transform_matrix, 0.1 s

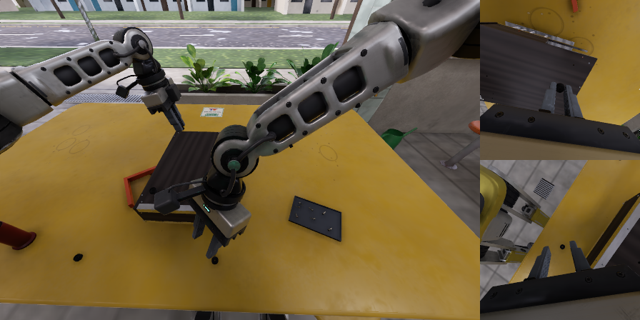R 232 70 145, -28 31 -91, 72 69 1, 38. L 550 189 209, 0 -22 -97, 100 0 0, 16. Base. Head 0 45. Camera 121 0 485, 71 0 -71, 0 -100 0
right matrix: -0.635 0.721 -0.278 0.232 0.653 0.693 0.307 0.070 0.414 0.013 -0.910 0.145; gripper: 0.038
left matrix: 0.003 1.000 0.001 0.550 0.975 -0.003 -0.223 0.189 -0.223 0.001 -0.975 0.209; gripper: 0.016
base: 0.000 0.000 0.000
head: 0.000 0.787

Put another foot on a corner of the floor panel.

right matrix: -0.727 0.656 -0.202 0.231 0.624 0.754 0.204 0.069 0.286 0.022 -0.958 0.110; gripper: 0.034
left matrix: 0.003 1.000 0.001 0.565 0.996 -0.003 -0.094 0.204 -0.094 0.001 -0.996 0.193; gripper: 0.012
head: 0.003 0.787
